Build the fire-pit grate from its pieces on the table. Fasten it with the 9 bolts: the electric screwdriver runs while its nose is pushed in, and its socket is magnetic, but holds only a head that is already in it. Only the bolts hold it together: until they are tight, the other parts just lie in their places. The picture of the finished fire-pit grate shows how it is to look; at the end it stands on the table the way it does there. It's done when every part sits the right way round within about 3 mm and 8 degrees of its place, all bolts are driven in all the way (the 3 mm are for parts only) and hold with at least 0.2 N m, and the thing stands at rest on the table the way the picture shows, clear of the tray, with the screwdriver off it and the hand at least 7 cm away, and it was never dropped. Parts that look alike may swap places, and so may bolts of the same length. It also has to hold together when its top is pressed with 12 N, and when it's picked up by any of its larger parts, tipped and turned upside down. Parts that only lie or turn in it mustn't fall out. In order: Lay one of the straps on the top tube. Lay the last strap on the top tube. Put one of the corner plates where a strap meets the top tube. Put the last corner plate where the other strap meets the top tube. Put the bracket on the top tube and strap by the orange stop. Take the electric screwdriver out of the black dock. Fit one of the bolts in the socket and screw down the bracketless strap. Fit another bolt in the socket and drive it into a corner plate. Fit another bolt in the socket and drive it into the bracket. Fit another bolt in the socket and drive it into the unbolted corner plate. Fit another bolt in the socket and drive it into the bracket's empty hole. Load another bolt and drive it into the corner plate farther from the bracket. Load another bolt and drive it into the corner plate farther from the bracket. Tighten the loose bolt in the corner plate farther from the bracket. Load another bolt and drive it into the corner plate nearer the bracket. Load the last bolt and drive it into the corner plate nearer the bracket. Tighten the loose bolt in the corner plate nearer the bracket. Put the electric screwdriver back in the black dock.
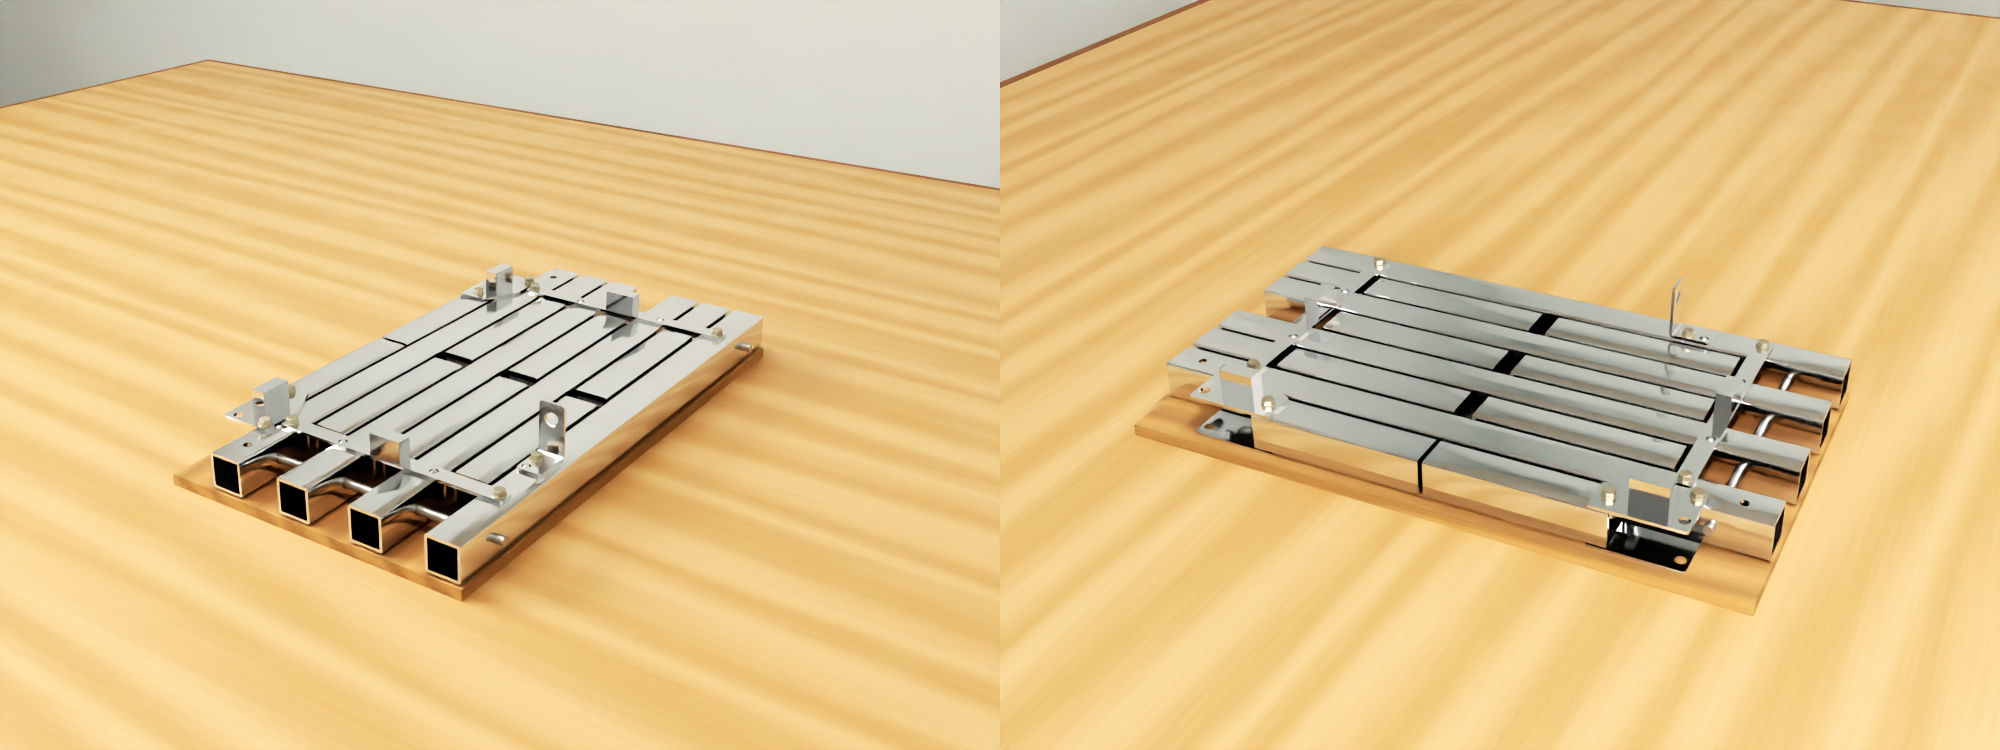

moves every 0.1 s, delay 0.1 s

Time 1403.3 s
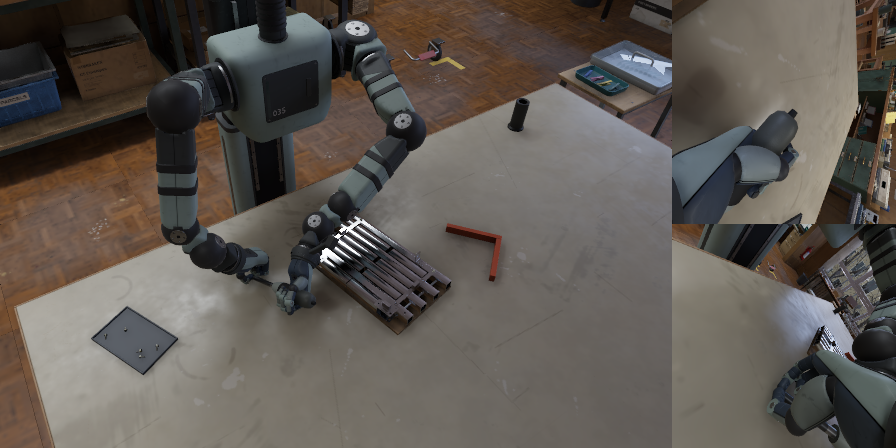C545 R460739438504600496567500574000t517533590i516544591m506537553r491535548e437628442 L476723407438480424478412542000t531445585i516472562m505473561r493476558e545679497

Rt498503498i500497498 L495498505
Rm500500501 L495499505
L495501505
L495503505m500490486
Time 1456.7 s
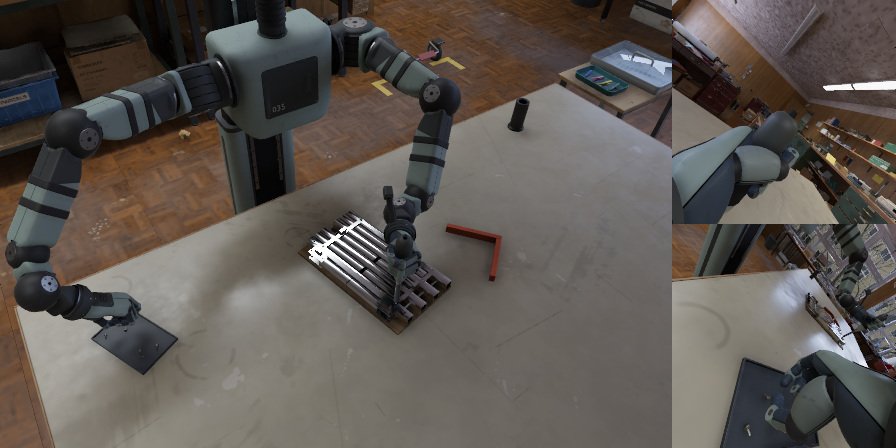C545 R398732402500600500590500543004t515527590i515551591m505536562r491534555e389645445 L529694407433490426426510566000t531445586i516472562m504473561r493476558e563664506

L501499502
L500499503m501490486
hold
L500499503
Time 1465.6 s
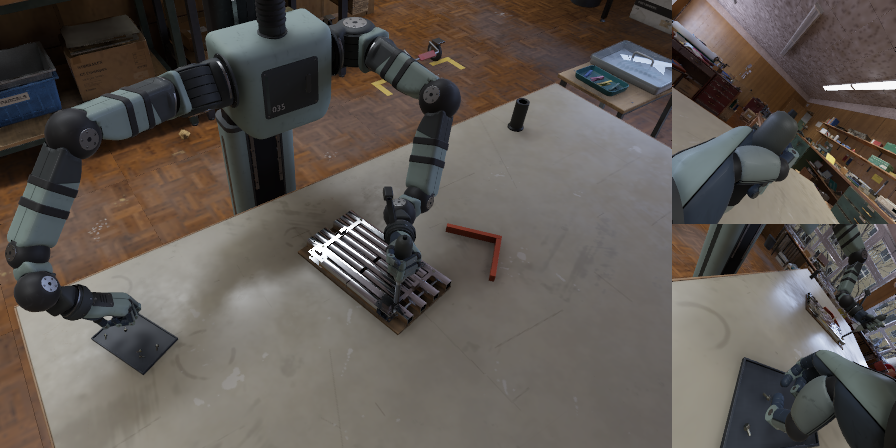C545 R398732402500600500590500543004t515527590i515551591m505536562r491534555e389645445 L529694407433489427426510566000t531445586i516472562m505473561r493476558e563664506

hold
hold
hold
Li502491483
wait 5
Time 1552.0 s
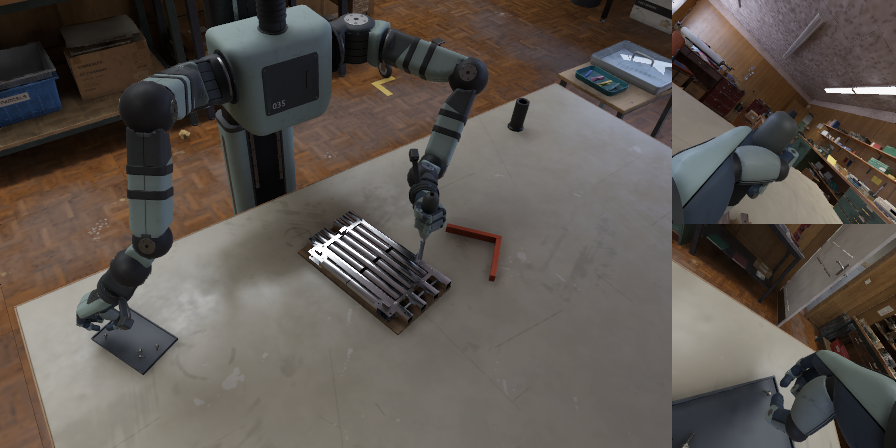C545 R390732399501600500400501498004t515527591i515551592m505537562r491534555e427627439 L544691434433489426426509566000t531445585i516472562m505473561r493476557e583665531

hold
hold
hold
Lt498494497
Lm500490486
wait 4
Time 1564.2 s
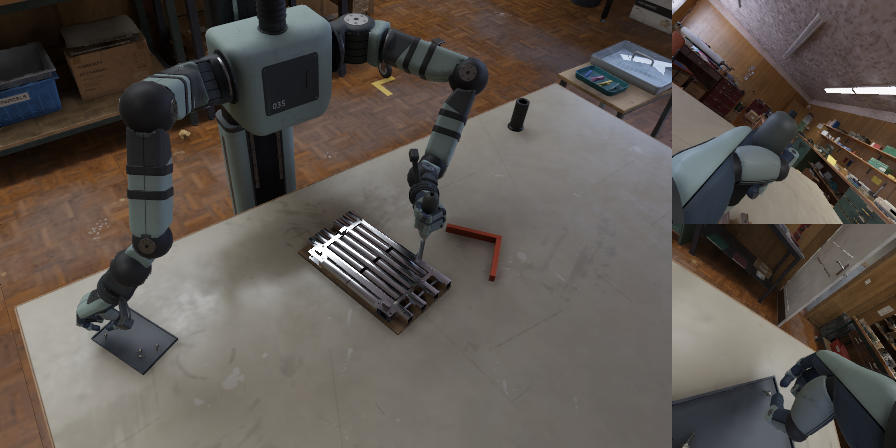C545 R390732399501600500400501498004t515527591i515551592m505537562r491534555e427627439 L544691434433489426426509566000t531445586i516472562m505473561r493476558e583665531

Li501491483m500490487r500489486
hold
Lt498493495
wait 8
Lt497494496i502491483
Lr499489485
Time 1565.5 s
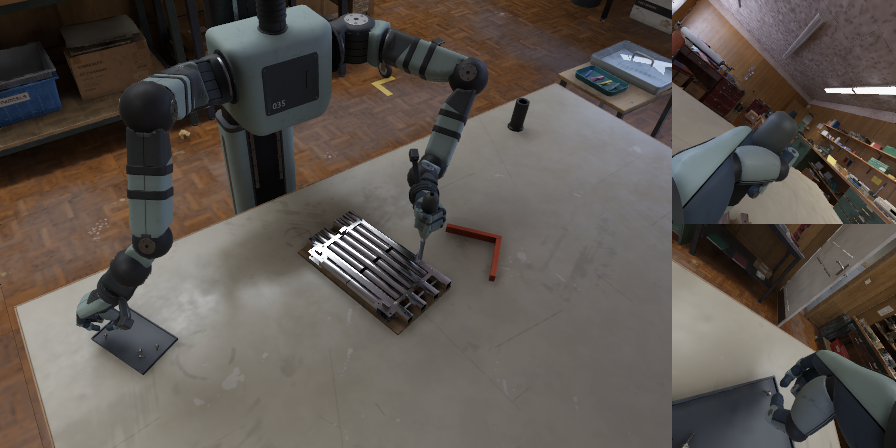C545 R390732399501600500400501498004t515527591i515551592m505537562r491534555e427627439 L544691434433489426426509566000t531445585i516472562m505473561r493476558e583665531

Lt497494497
hold
hold
hold
Lm499490487
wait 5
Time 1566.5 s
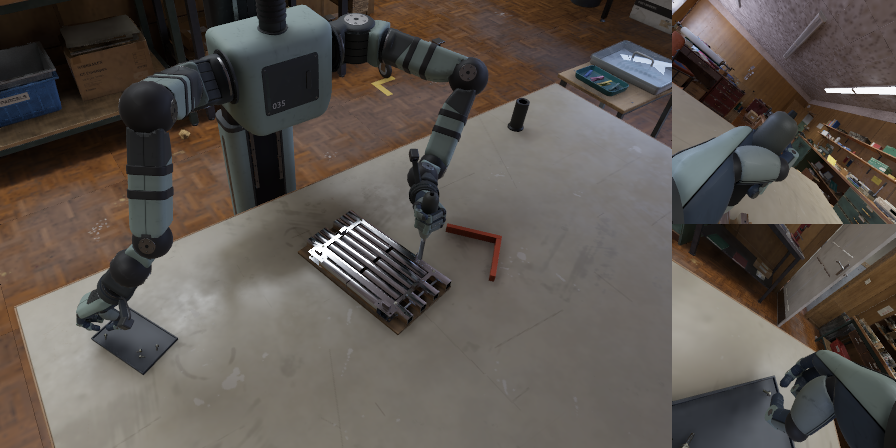C545 R390732399501600500400501498004t515527591i515551592m505537562r491534555e427627439 L544691434433489426426509566000t531445586i516472562m504473561r493476557e583665531

Lm500490486
Lt498493496
hold
Lm501490487
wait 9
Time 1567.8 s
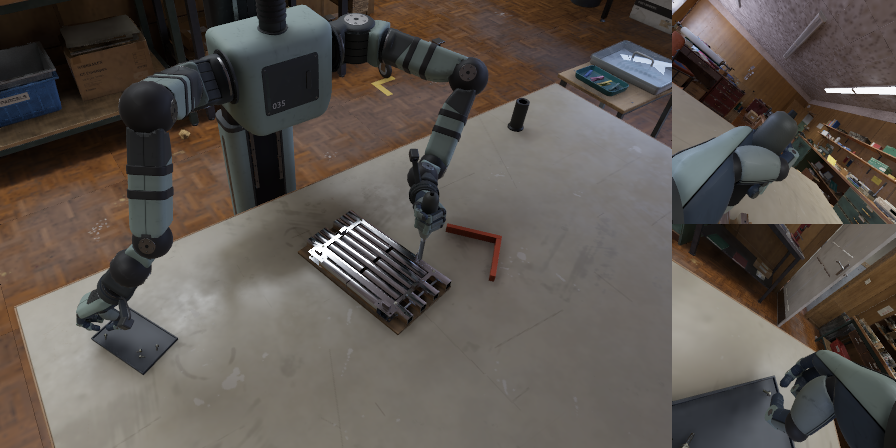C545 R390732399501600500400501498004t515527591i515551592m505537562r491534555e427627439 L544691434433489426426509566000t531445586i516472562m505473561r493476557e583665531

Lt498493495
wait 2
L500500501
L500502501m500490486
L500503501
L500503502
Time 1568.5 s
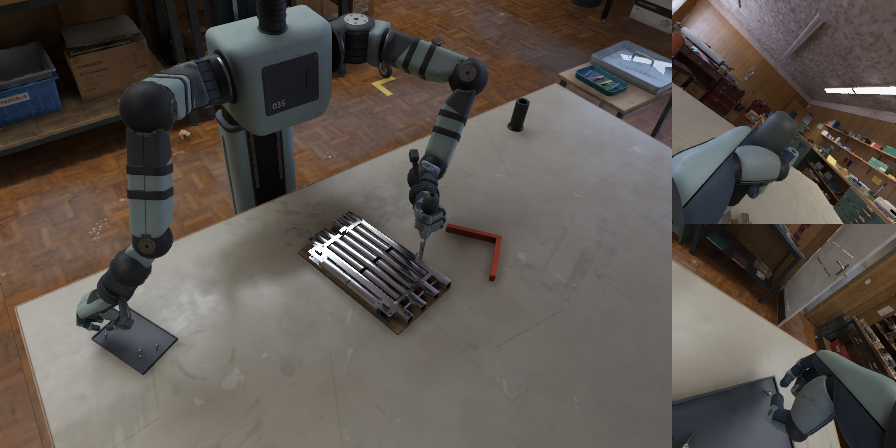C545 R390732399501600500400501498004t515527591i515551592m505537562r491534555e427627439 L544692434433489426426509566000t531445585i516472562m505473561r493476557e583665531

L500502502
L500501502
L500501501t497494496i502491482r498489486
hold
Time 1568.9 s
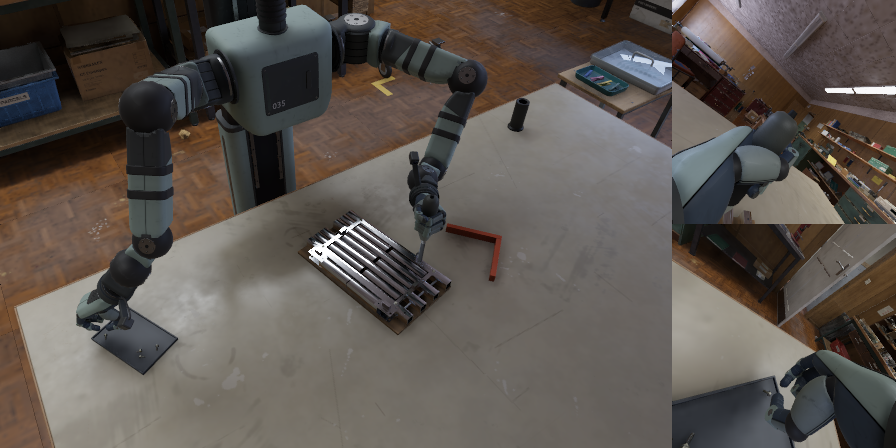C545 R390732399501600500400501498004t515527591i515551592m505537562r491534555e427627439 L545694434433489426426509566000t531445585i516472562m505473561r493476557e582666531

hold
L499500502
Lm499490487
Lr499489486
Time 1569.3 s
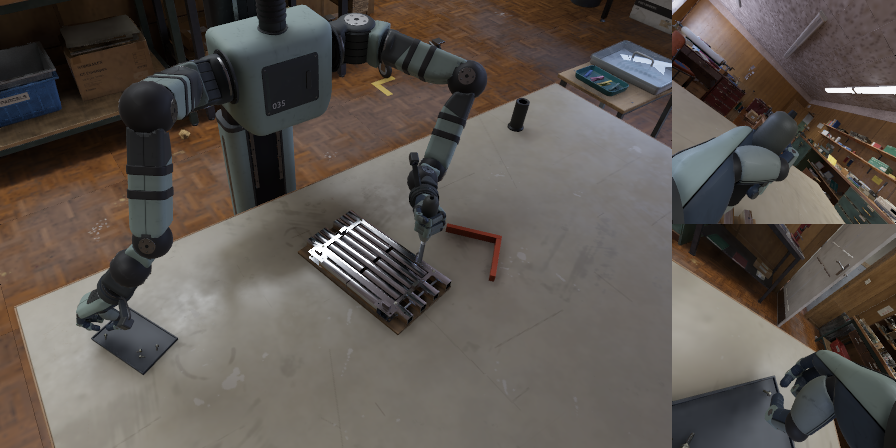C545 R390732399501600500400501498004t515527591i515551592m505537562r491534555e427627439 L544694435433489426426509566000t531445585i516472562m505473561r492476558e582666531

Lt497494497
hold
Lr500489486
Lm500490487
hold
Lm501490487
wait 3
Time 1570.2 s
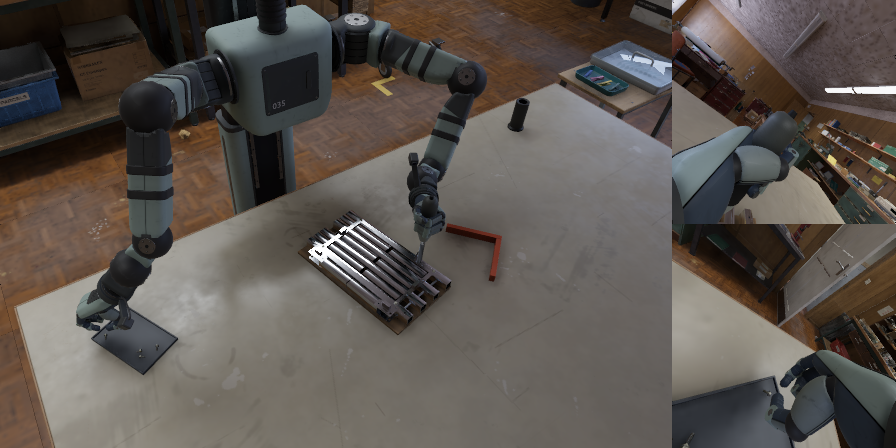C545 R390732399501600500400501498004t515527591i515551592m505537562r491534555e427627439 L544694435433489426426509566000t531445585i516472562m504473561r493476557e582667531

Lt498494496
hold
hold
hold
hold
hold
hold
hold
Lr499489485
hold
Li502491483
hold
hold
Lm500490486
hold
hold
hold
hold
hold
hold
Lm499490487
hold
hold
hold
hold
Lm500490487
hold
hold
hold
Lm501490487
hold
hold
Li501491483
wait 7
Lt497494497m500490486
Lr498489485
hold
Lt497493496
hold
Li502491483
Lr499489486
hold
hold
Lr500489485
Lm500490487
hold
hold
hold
hold
hold
hold
Lt498493495
Li503491482
hold
hold
hold
Lt498494496
hold
Li502491483
hold
hold
hold
hold
hold
Li501491483r499489486
hold
hold
hold
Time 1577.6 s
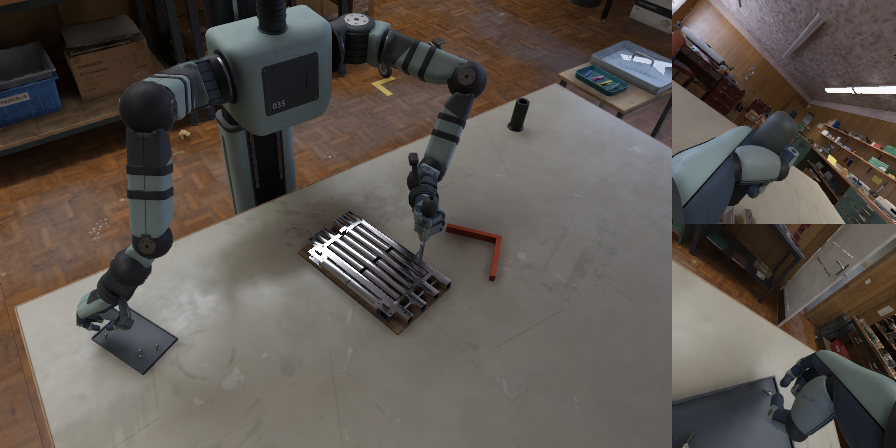C545 R390732399501600500400501498004t515527591i515551592m505537562r491534555e427627439 L544694435433489426426509566000t531445586i516472562m504473561r493476558e582667531

Lt497494497
hold
hold
hold
hold
hold
hold
hold
hold
hold
hold
hold
hold
Lm499490486
hold
hold
Lm500490486
Li502491482
Lr498489485
hold
hold
hold
hold
Lm501490486r499489485
hold
Lr500489486
hold
hold
hold
hold
hold
hold
Lm500490487
hold
Li502491483
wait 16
L500501501
L500503501
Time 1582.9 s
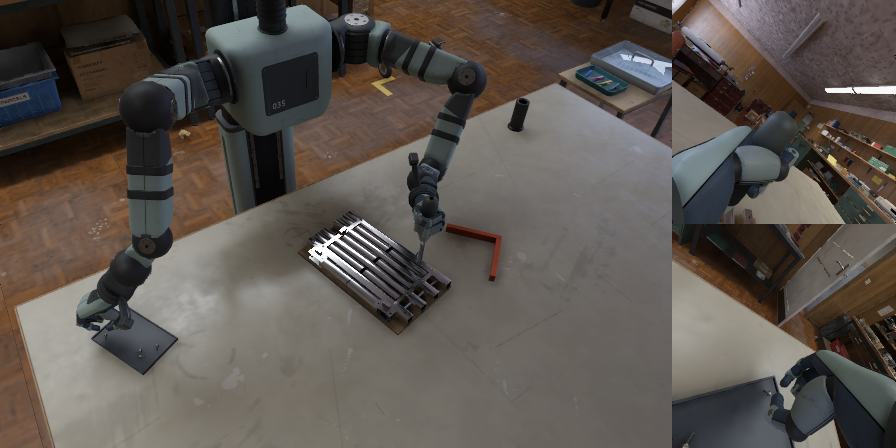C545 R390732399501600500400501498004t515527591i515551592m505537562r491534555e427627439 L544694434433489426426509566000t531445586i516472562m505473561r493476558e582667530

L499504501
Lm499490487
L500504501
L500504502
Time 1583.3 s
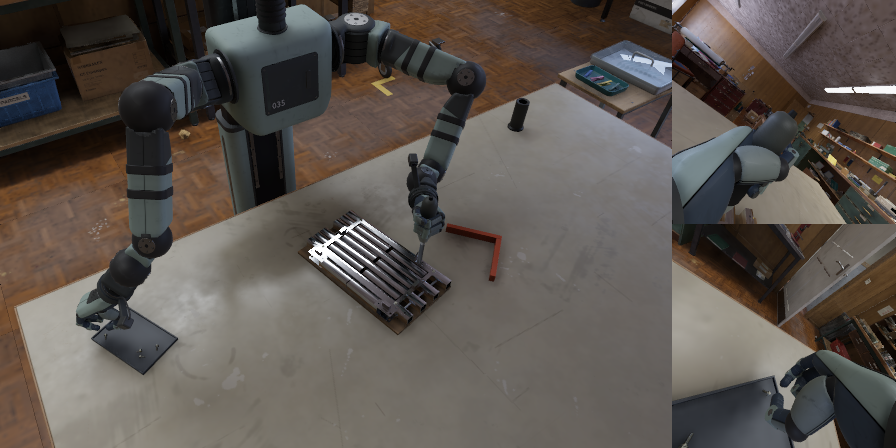C545 R390732399501600500400501498004t515527591i515551592m505537562r491534555e427627439 L544695434433489426426510566000t531445586i516472562m504473561r493476558e582667530

L500505502
hold
Lr499489485
Lm500490487
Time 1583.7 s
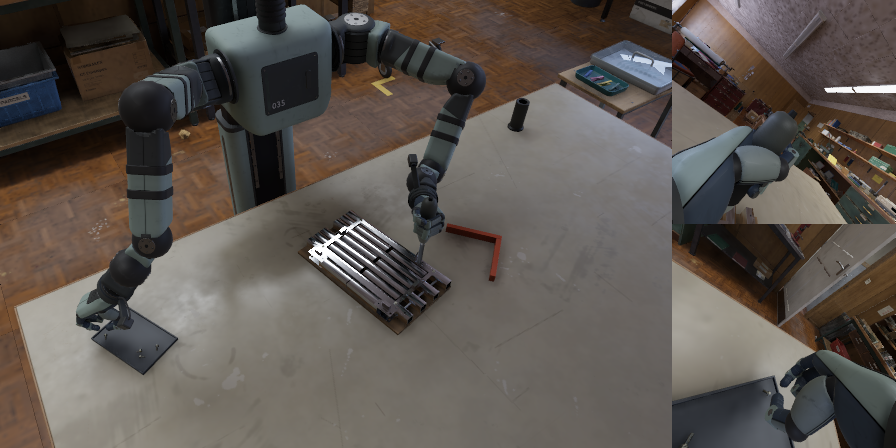C545 R390732399501600500400501498004t515527591i515551592m505537562r491534555e427627439 L544695434433489426426510566000t531445586i516472562m504473561r493476558e582667530

L501504502
L501505502
hold
hold
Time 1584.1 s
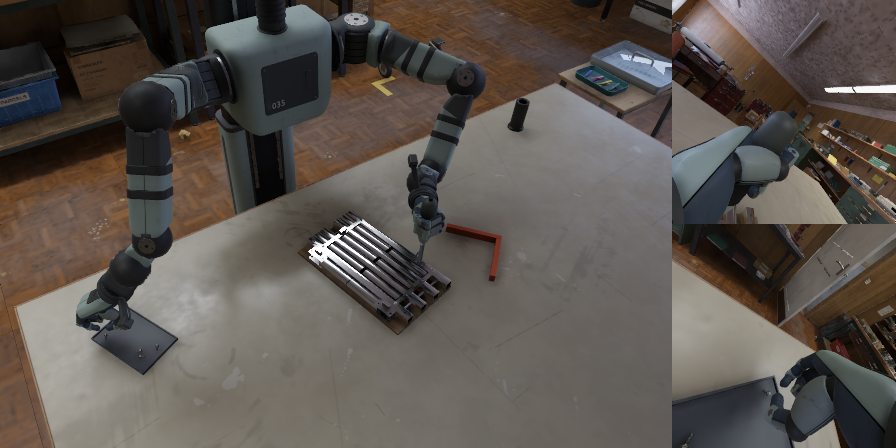C545 R389732399501600500400501498004t515527591i515551592m505537562r491534555e427627439 L544696434433489426426510566000t531445586i516472562m504473561r493476558e582667530

hold
Lm501490486
hold
L500505502
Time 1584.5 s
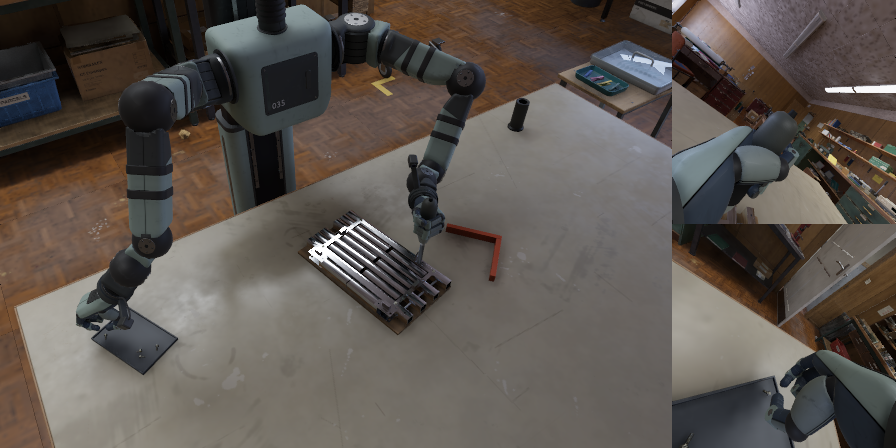C545 R390732399501600500400501498004t515527591i515551592m505537562r491534555e427627439 L544696434433489426426510566000t531445586i516472562m505473561r493476558e582667530

Lt498493496
hold
hold
hold
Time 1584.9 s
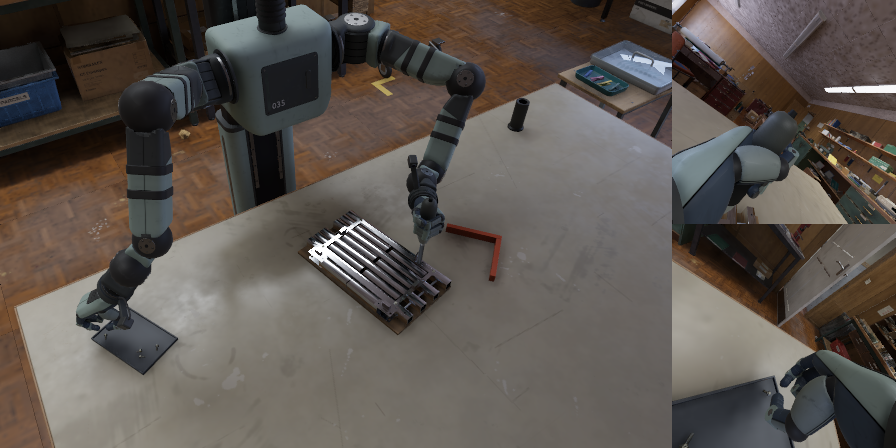C545 R390732399501600500400501498004t515527591i515551592m505537562r491534555e427627439 L544696434433489426426510566000t531445586i516472562m505473561r493476558e582668530

L500505501m500490486
hold
hold
L501504502m499490487r498489485
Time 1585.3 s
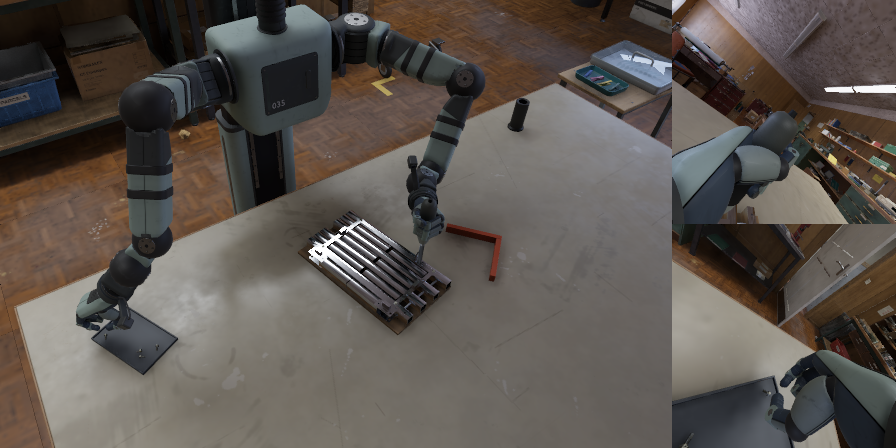C545 R390732399501600500400501498004t515527591i515551592m505537562r491534555e427627439 L544696434433490426426510566000t531445586i516472562m505473561r493476557e582668530

hold
hold
L500505502
Lm500490486
